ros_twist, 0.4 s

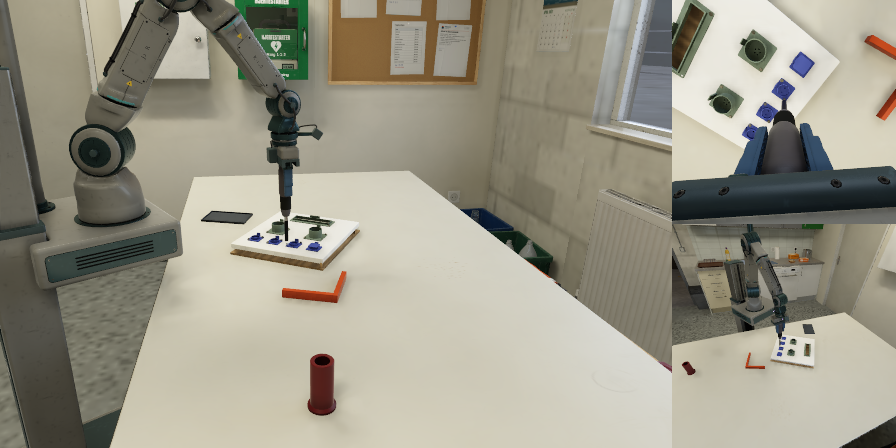R 468 -116 195, 2 0 -100, -33 -94 0, 34. Base. Camera -253 -1186 569, 60 72 -34, 77 -64 2

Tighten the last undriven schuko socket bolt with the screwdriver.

twist: {linear: {x: -0.001, y: 0.000, z: -0.009}, angular: {x: -0.02, y: 0.00, z: 0.00}}
gripper: {position: 0.000}
cmd_vel: {linear: {x: 0.000, y: 0.000}, angular: {z: 0.000}}
